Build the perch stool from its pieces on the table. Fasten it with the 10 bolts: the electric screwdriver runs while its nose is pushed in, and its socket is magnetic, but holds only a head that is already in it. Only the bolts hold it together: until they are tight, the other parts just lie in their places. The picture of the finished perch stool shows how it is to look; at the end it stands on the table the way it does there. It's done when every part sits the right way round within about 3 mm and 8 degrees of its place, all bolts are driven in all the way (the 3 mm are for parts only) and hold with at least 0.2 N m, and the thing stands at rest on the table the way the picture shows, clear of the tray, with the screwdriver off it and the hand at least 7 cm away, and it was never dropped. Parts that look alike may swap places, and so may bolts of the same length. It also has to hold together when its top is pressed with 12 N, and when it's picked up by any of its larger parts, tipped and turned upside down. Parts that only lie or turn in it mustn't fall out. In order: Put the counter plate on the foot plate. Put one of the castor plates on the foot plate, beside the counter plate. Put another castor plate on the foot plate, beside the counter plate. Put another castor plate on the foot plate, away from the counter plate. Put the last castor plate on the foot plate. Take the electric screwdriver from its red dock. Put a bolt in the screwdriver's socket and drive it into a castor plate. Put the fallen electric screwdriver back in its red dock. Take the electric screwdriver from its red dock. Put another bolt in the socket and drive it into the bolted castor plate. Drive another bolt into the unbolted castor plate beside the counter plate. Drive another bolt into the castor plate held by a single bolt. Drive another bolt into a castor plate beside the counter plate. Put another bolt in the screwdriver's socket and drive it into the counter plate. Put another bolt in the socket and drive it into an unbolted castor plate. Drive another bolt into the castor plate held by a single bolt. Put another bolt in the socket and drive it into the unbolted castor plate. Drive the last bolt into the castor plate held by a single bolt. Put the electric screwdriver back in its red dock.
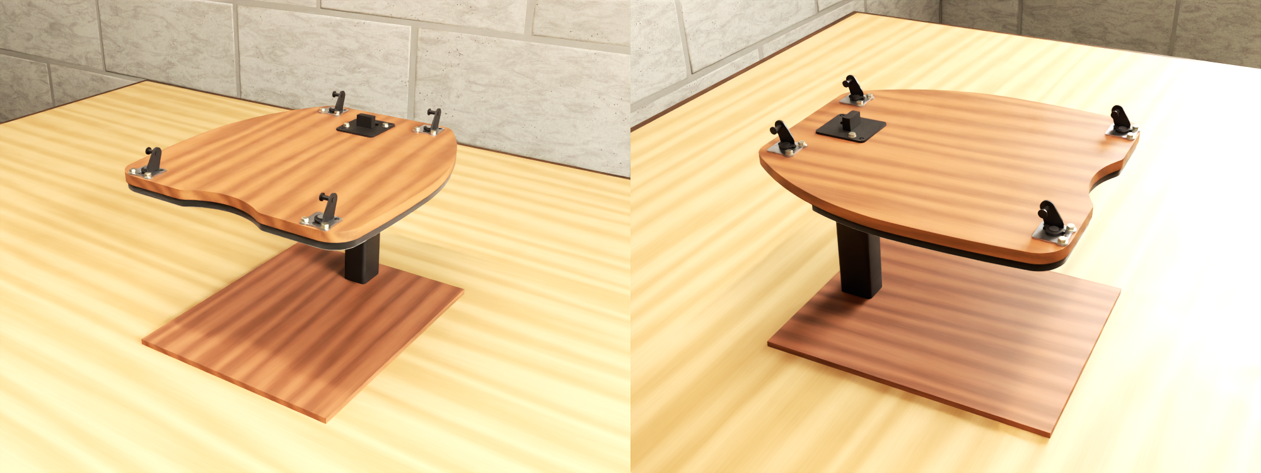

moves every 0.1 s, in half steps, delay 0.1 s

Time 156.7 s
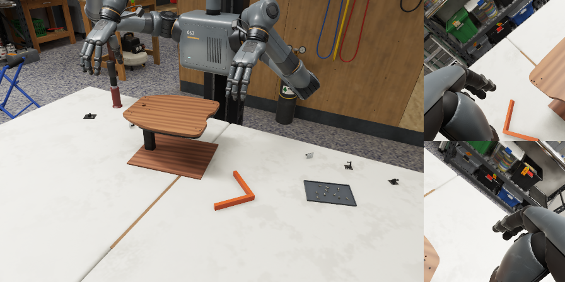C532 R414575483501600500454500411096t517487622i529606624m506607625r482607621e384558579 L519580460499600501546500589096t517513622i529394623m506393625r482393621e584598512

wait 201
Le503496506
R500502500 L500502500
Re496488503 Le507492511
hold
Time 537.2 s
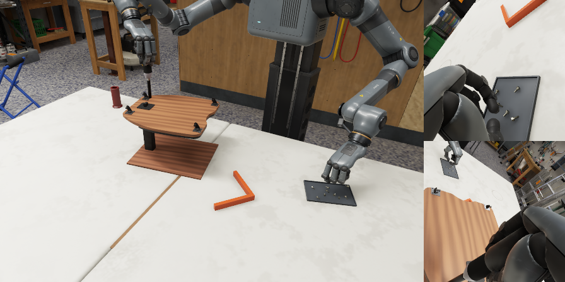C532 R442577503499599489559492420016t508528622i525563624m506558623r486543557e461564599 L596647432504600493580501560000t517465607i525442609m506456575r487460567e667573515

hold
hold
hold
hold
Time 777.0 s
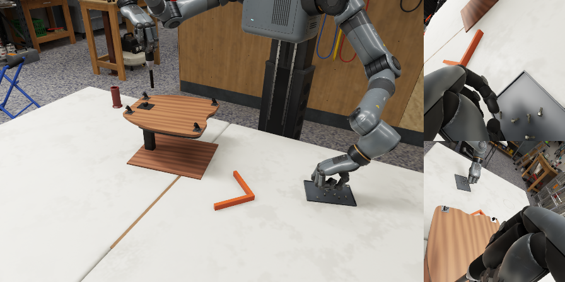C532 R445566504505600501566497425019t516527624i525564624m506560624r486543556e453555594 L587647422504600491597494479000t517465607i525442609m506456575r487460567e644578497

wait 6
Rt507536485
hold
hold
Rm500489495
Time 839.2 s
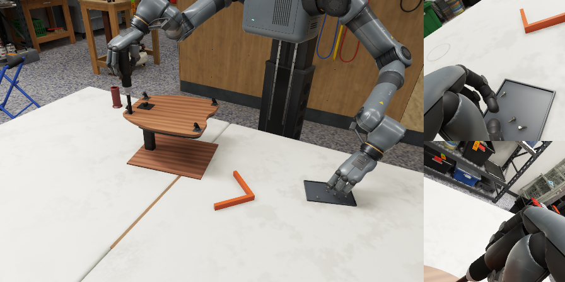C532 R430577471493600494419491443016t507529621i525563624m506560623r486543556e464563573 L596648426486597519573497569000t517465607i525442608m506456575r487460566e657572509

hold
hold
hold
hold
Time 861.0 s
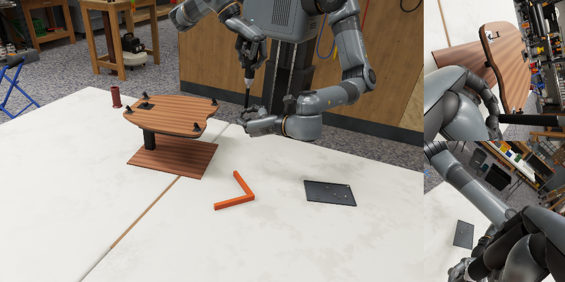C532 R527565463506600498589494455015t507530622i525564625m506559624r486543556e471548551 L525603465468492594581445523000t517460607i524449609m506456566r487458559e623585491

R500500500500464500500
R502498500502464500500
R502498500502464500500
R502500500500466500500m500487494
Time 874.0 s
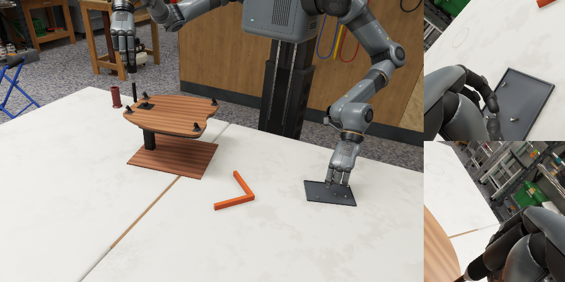C532 R434568477499600490509490401014t507530622i525564625m506559624r486543556e456557584 L596647432508600500553495585000t517465607i525442609m506456575r487460567e659574521

R494514499498500500500
R499510496
R500506496
R500502498
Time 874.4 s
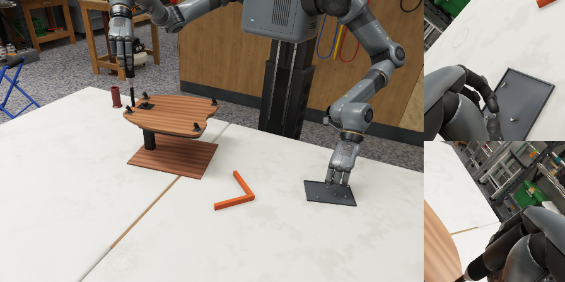C532 R433572476499599489509490401014t507530622i525564625m506559624r486543556e456558584 L596647432508600500553495585000t517465607i525442609m506456575r487460567e659574521

R500500500
R500500500
hold
hold
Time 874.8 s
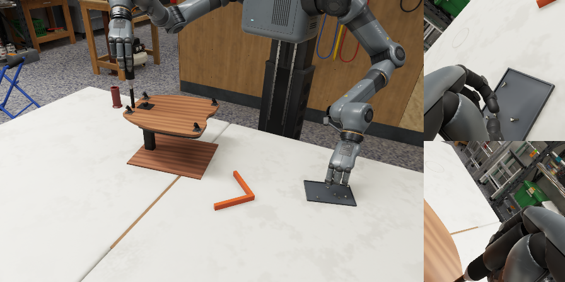C532 R433572476499599489509490401014t507530622i525564625m506559624r486543556e456558584 L596647432508600500553495585000t517465607i525442609m506456575r487460567e659574521

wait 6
Rt510531488
hold
R500500500
R500502500
hold
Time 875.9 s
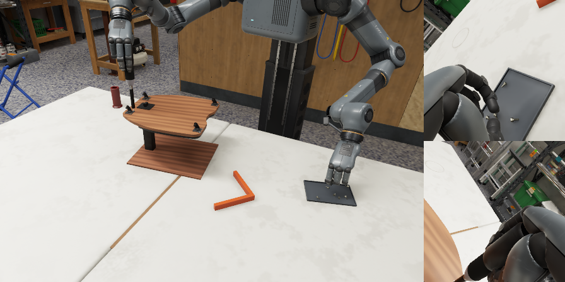C532 R433573476499599489509490401014t507530622i525563625m506559624r486543556e456558584 L596647432508600500553495585000t517465607i525442609m506456575r487460567e659574521

R500500500
R500500500
R500500500
R500502500
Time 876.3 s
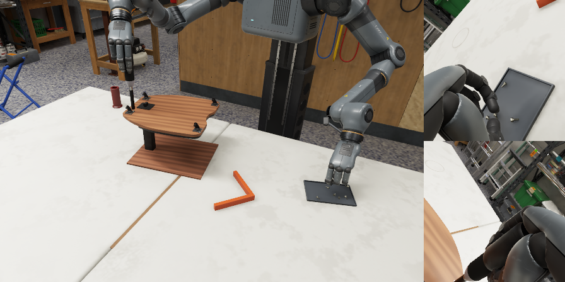C532 R432573476499599489509490401014t507530622i525563625m506559624r486543556e456558584 L596647432508600500553495585000t517465607i525442609m506456575r487460567e659574521

hold
R498500500
R498500502
R500500502
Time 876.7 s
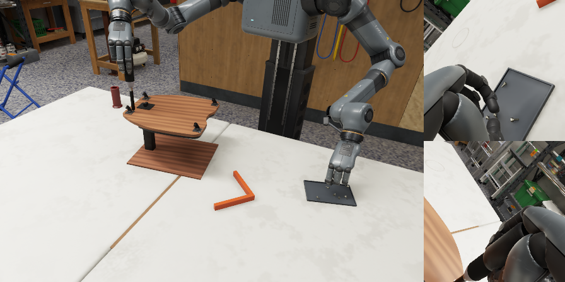C532 R432574476499599490509490401014t507530622i525563625m506559624r486543556e456558584 L596647432508600500553495585000t517465607i525442609m506456575r487460567e659574521

R500500500
R500500500
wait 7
R502500500
R502506502
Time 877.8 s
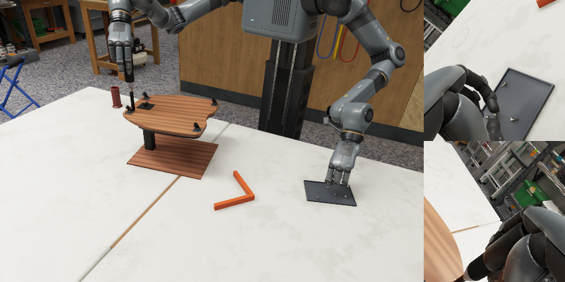C532 R432575476500599490509490401014t507530622i525563625m506559624r486543556e457559584 L596647432508600500553495585000t517465607i525442609m506456575r487460567e659574521

R502512502498500502500
R502518502
R500520502
R500524502500500500500
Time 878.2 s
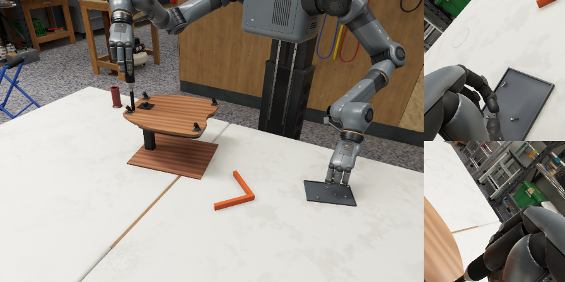C532 R433576476498599488509488401014t507530621i525563625m506559624r486543556e457560585 L596647432508600500553496585000t517465607i525442609m506456575r487460567e659574521

R500526500i498480492
R498528500t512532487m500489495
R496532500
R496534500t514533486i499482493m500487492
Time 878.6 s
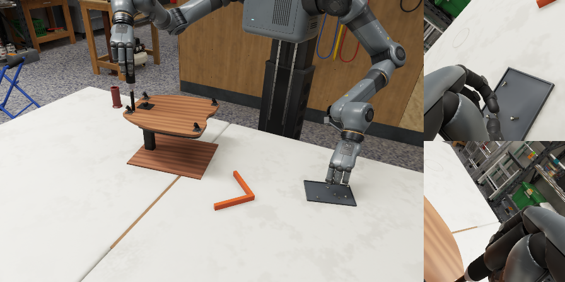C532 R433576476498599487509487401014t506531621i525563624m506558623r486543556e457560586 L597647432508600500553496585000t517465607i525442609m506456575r487460567e659574521

R498536500
Rm500487493
R496538500
hold
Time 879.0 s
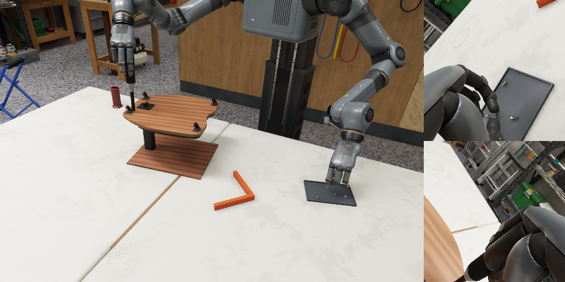C532 R433576476497599487509487401013t507531621i525563624m506558623r486543556e457560586 L597647432508600500553496585000t517465607i525442609m506456575r487460567e659574521

R498538500
hold
hold
R496540500
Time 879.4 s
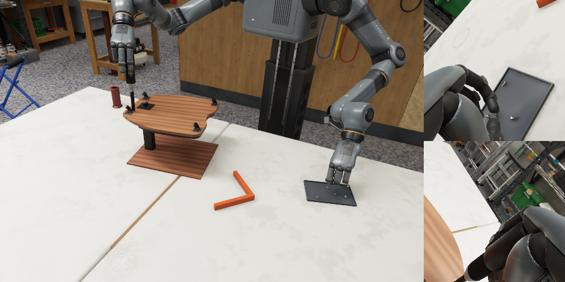C532 R433576476497599487509487401013t507531621i525563624m506558623r486543556e457561586 L597647432508600500553496585000t517465607i525442609m506456575r487460567e659574521

hold
hold
hold
hold
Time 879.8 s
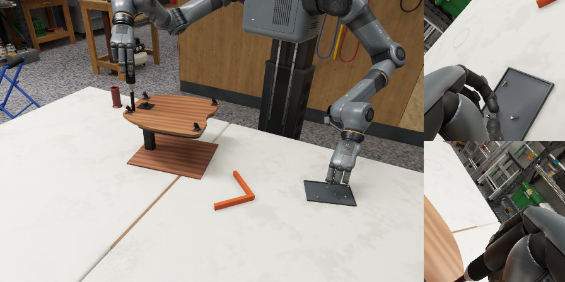C532 R433576476497599487509487401013t507531621i525563624m506558623r486543556e457561586 L597647432508600500553496585000t517465607i525442609m506456575r487460567e659574521

hold
hold
hold
R498540500
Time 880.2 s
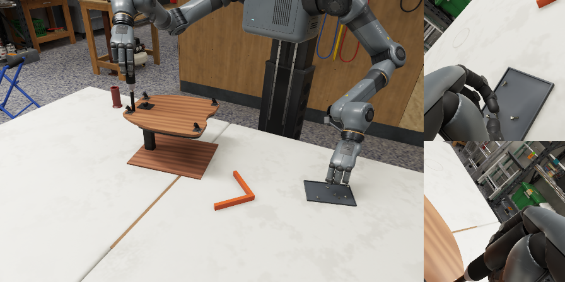C532 R433576476497599487509487401013t507531621i525563624m506558623r486543556e457561586 L597647432508600500553496585000t517465607i525442609m506456575r487460567e659574521

hold
hold
hold
hold
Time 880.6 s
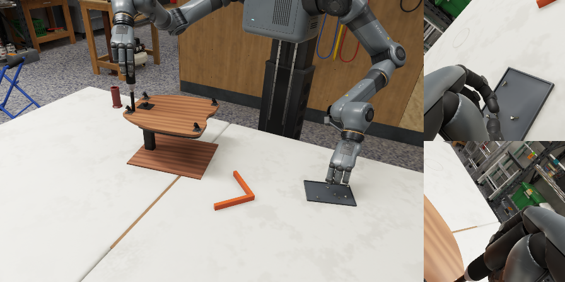C532 R433577476497599487509487401013t507531621i525563624m506558623r486543556e457561586 L597647432508600500553496585000t517465607i525442609m506456575r487460567e659574521

R496540500
hold
hold
hold
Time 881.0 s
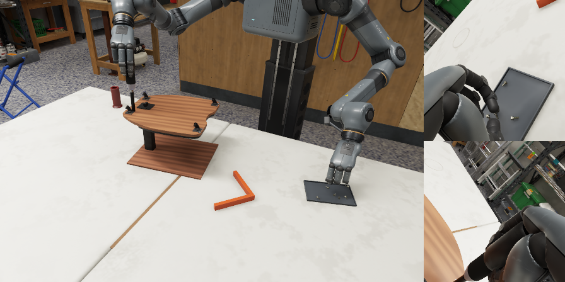C532 R433577476497599487509487401013t507531621i525563624m506558623r486543556e457561586 L597647432508600500553496585000t517465607i525442609m506456575r487460567e659574521

R498540500
hold
hold
R496540500
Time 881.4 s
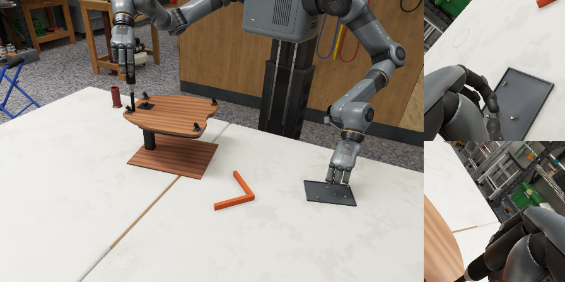C532 R433577476497599487509487401013t507531621i525563624m506558623r486543556e457561586 L597647432508600500553496585000t517465607i525442609m506456575r487460567e659574521

hold
hold
hold
R496540501
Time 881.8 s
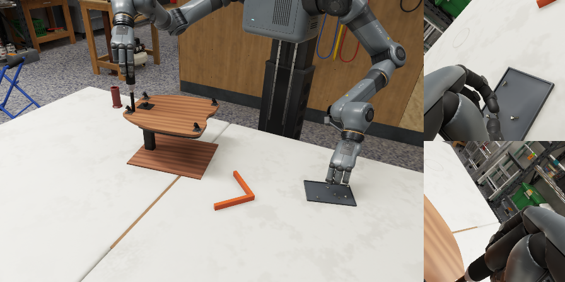C532 R433577476497599486510486401012t503532620i525563624m506559623r486543556e457561586 L597647432508600500553496585000t517465607i525442609m506456575r487460567e659574521

hold
hold
Rt515531487
hold
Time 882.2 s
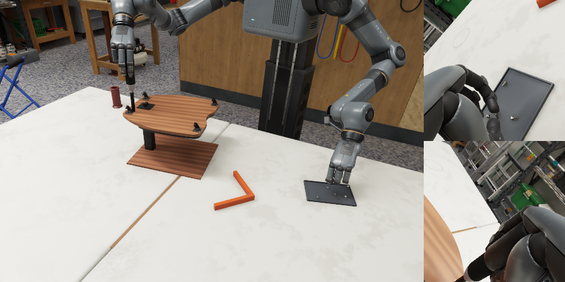C532 R433577476497599486510486401012t505532621i525563624m506558623r486543556e457561586 L597647432508600500553496585000t517465607i525442609m506456575r487460567e659574521

hold
R498542502t513527490i499484494m500489494
Rt506512497i499493498m500495498
Rt500499500i500501500m500501500
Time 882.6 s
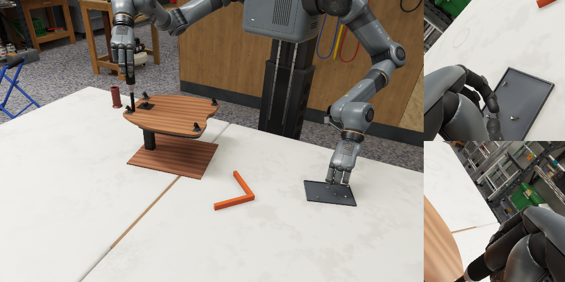C532 R433577476497599486509486401012t505532621i525563624m506558623r486543556e458561586 L597647432508600500553496585000t517465607i525442609m506456575r487460567e659574521

Rt500499500i500501500
Rt500498500i500502500m500501500
Rt501498500i500502500m500502500
Rt501497500i500504500m500504500
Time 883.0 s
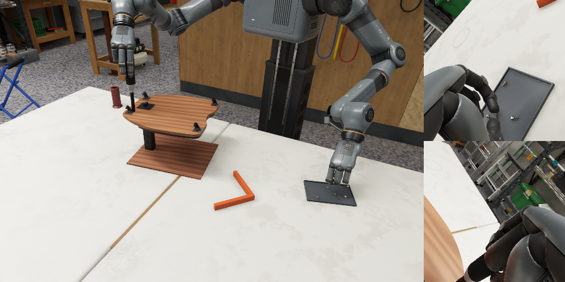C532 R433577476497599486509486401017t503529620i525566624m506560623r486543556e458561586 L597647432508600500553496585000t517465607i525442609m506456575r487460567e659574521

Rt501497500m500504500
R496542501506500497500t501497500i500503500
Rt501498500m500501500
R496542501507500495500t501500500
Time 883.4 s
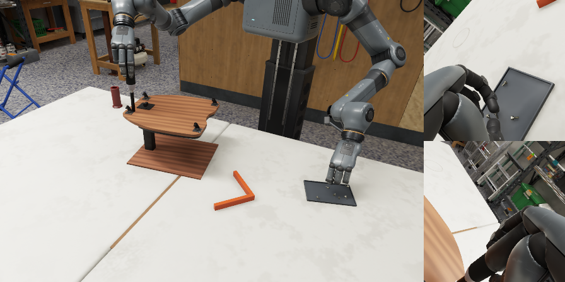C532 R433577476498599486509486401024t504526620i526569625m506564623r486543556e458561586 L597647432508600500553496585000t517465607i525442609m506456575r487460567e659574521

R496542503507500493500t513501503i500499500m500501501r500497510
R498540504505498493500t513508501i500496499m500498500r500498509
Rt511516498i499492498m500494498r500499505
Rt507523495i499490498m500492497r500501498
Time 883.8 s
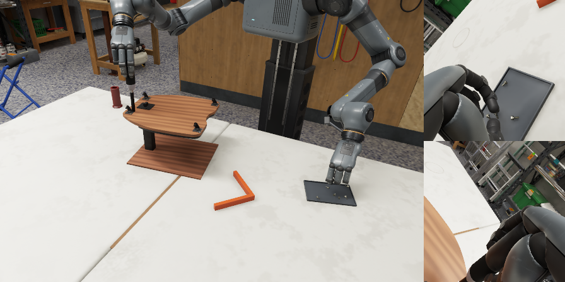C532 R434577476500599486510486401025t512524623i525568624m506564624r487540564e457561586 L597647432508600500553496585000t517465607i525442609m506456575r487460567e659574521

Rt508533488i499487496m500488494
Rt508536486i499486496m500486494r500500497
R498540498505500495500t509538484i499484495m500484493r500500497
hold
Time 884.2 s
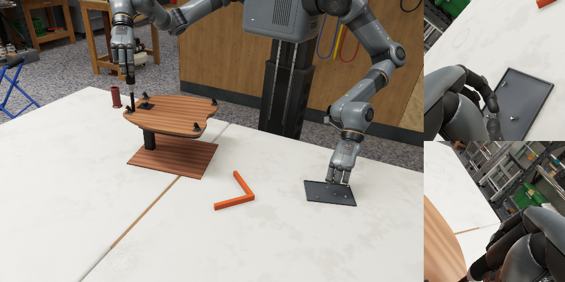C532 R433577477500599487510487401020t512527623i525564624m506562623r487541561e457561585 L597647432508600500553496585000t517465607i525442609m506456575r487460567e659574520

Rr500501497
hold
Rr500501498
Rr500501499
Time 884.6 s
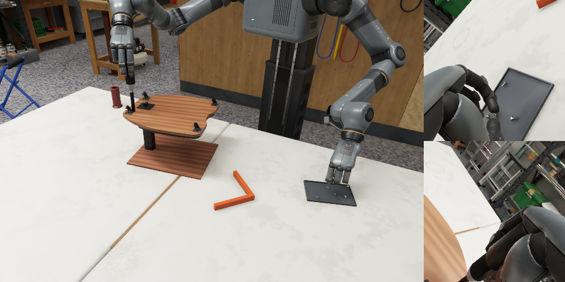C532 R433577477500599487509487401019t511527623i525564624m506562623r487542557e457561585 L597647432508600500553496585000t517465607i525442609m506456575r487460567e659574521

Re515524496
hold
hold
hold
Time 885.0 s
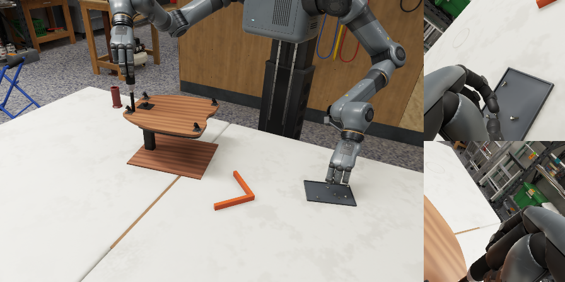C532 R433577476500599487509487401019t511527623i525564624m506562623r486543557e458562584 L597647432508600500553496585000t517465607i525442609m506456575r487460567e659574521

hold
hold
hold
R498538498 L497504496
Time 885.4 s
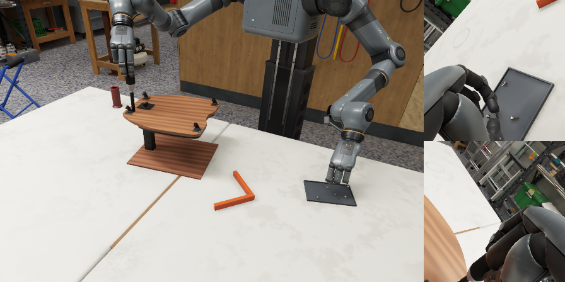C532 R433577476500599487509487401019t511527623i525564624m506562623r486543557e458562584 L597647432508600500553496585000t517465607i525442609m506456575r487460567e659574521

R498526500 L492512499498504500500
R498510500 L488522502498510502500
R500492498502500496500 L489528505496516503500
R502474498 L491528505493520505500
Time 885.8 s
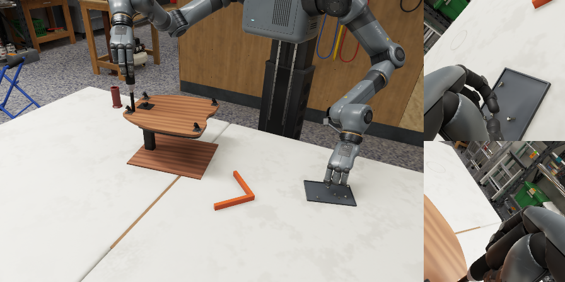C532 R433576476501599488509488401019t512527623i525564624m506562624r486543557e458561584 L595650433507600498558497582000t517465607i525442609m506456575r487460567e659574521

R506462501 L497524506493518505500
R506446501t509537484 L501518504496514503500
R512454503500496500500 L503510504498508502500
R516462500500490500500i499483494 L500504502
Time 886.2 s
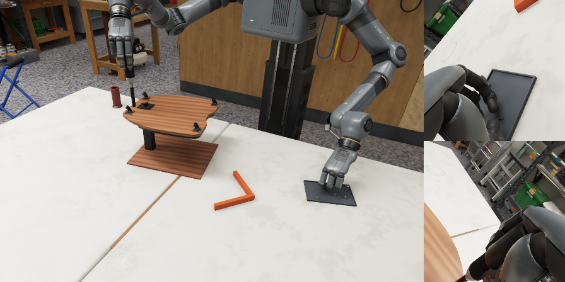C532 R434568476502599489510489401019t513527623i525565624m506562624r486543557e457558582 L594655433504600493567502574000t517465607i525442609m506456575r487460567e660573519

R533470494500480498500
R558474489500468498500t507537485
R580480488500464500500
R591484485500464500500
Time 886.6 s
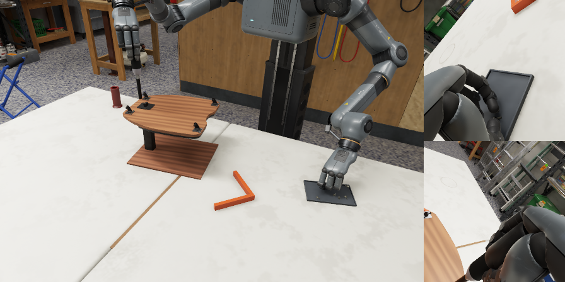C532 R444562475505599490528489405019t512527623i525565624m506562624r486543557e457556578 L594655433504600493568502574000t517465607i525442609m506456575r487460567e660573519

R595488486500464500500
R596488486500464500500
R596488486500464500500
R598488486500462500500
